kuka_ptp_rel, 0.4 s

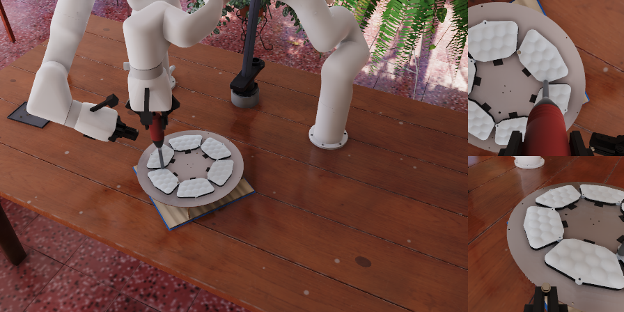R joints 13 24 -18 119 52 89 28, 432 -174 118, -44 76 -49, 87 50 0, 2. L joints 99 38 -77 92 38 81 45, 471 -39 250, 0 -1 -100, 46 -89 0, 36. Camera 1195 552 1015, -64 -32 -70, -44 90 0

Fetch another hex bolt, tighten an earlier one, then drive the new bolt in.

R: GRIP(0.0)
L: PTP_REL {A1 0.02, A2 0.11, A3 0.19, A4 0.40, A5 0.13, A6 -0.44, A7 -0.10}
L: GRIP(0.0)
